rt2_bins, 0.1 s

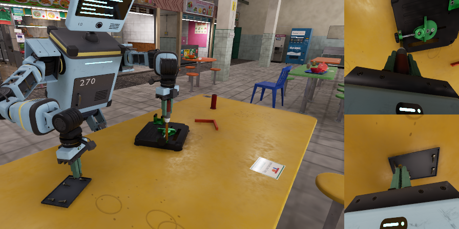R 565 -391 52, 0 2 -100, 50 -87 -1, 4. L 636 29 197, -1 0 -100, -1 100 0, 30. Base. Camera 1229 -688 529, -58 74 -35, 78 63 3

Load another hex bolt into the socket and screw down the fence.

0 126 140 132 134 123 138 255 128 128 128 128 128 128 253 128 128 128
